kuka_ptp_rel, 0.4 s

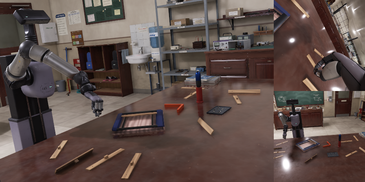R joints 128 8 25 84 96 34 -113, 624 -96 157, 1 -18 -98, 100 0 1, 0, tips 13 36 102, 16 44 102, 5 37 61, -8 34 54. Torso joints 730. Base. Camera 1615 -1012 526, -61 76 -20, 79 60 -11

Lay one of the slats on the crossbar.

PTP_REL {A1 -8.54, A2 3.79, A3 -4.47, A4 -10.26, A5 -1.66, A6 -4.26, A7 -7.63}
SET_thumb({thumb_x 0.8, thumb_y 10.8, thumb_z -7.4})
SET_index({index_x 2.4, index_y -10.0, index_z -6.8})
SET_middle({middle_x 0.0, middle_y 0.1, middle_z -2.5})
SET_ring({ring_x 0.0, ring_y 0.1, ring_z -2.8})
